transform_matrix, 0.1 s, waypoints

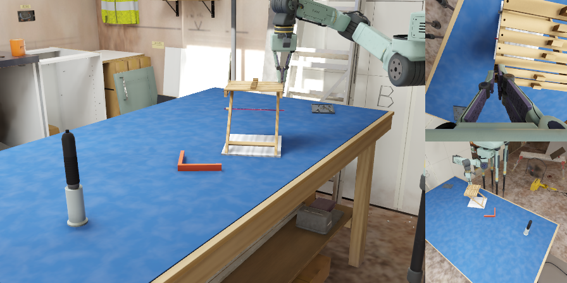R 623 109 226, 1 -1 -100, 82 57 1, 5. Base. Camera -122 1554 529, 56 -77 -32, -81 -58 -1
matrix: -0.575 0.818 0.013 0.623 0.818 0.575 -0.005 0.109 -0.012 0.008 -1.000 0.226; gripper: 0.005
base: 0.000 0.000 0.000

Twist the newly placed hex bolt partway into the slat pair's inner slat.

matrix: -0.128 0.992 0.007 0.619 0.992 0.128 -0.007 0.109 -0.008 0.006 -1.000 0.224; gripper: 0.000
